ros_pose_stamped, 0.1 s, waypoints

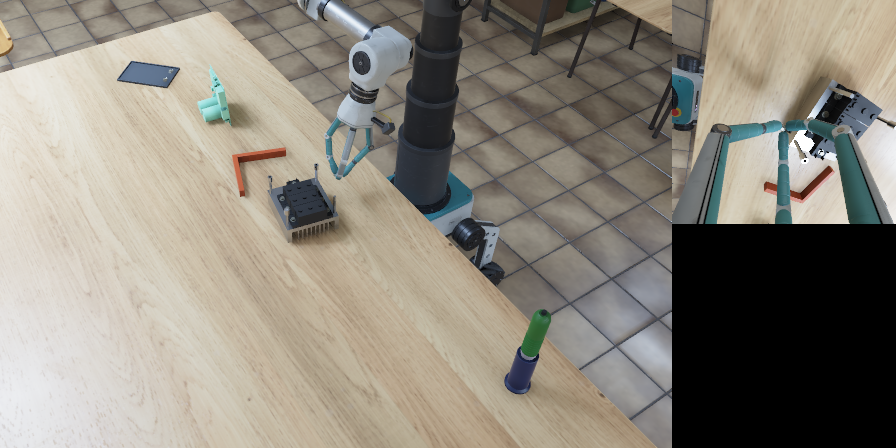R 430 196 72, 23 -5 -97, 95 -19 23, 6, tips 0 -10 199, 8 5 199, -9 4 199. Base. Camera 1095 1188 1141, -38 -58 -72, -84 54 1
pose: {position: {x: 0.4304, y: 0.1955, z: 0.0721}, orientation: {x: 0.766, y: 0.632, z: 0.074, w: 0.090}}
gripper: {position: 0.0064}
thumb: {thumb_x: 0.0000, thumb_y: -0.0101, thumb_z: 0.1986}
index: {index_x: 0.0080, index_y: 0.0046, index_z: 0.1986}
middle: {middle_x: -0.0086, middle_y: 0.0040, middle_z: 0.1988}
base: {forward: 0.0000, left: 0.0000, turn_left: 0.000}

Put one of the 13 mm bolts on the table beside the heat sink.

pose: {position: {x: 0.4305, y: 0.1958, z: 0.0632}, orientation: {x: 0.764, y: 0.634, z: 0.077, w: 0.088}}
gripper: {position: 0.0000}
thumb: {thumb_x: 0.0000, thumb_y: -0.0071, thumb_z: 0.1976}
index: {index_x: 0.0068, index_y: 0.0017, index_z: 0.1972}
middle: {middle_x: -0.0072, middle_y: 0.0012, middle_z: 0.1981}
base: {forward: 0.0000, left: 0.0006, turn_left: 0.000}
